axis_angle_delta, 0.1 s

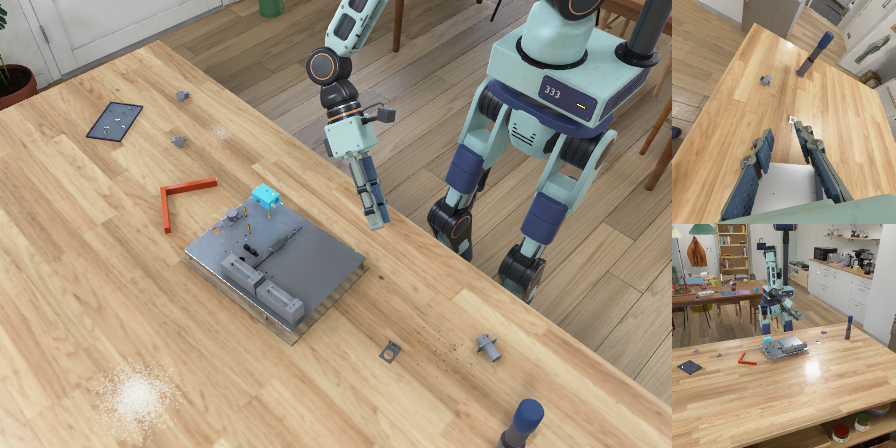R 572 7 962, 21 67 -71, 77 33 55, 38. Base. Camera 1126 473 1765, -45 -47 -75, -72 70 0

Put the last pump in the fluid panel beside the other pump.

position: -1.4 4.4 -1.4; rotation: 0.59 0.61 -0.52 10.5
base: 0.0 0.0 0.0
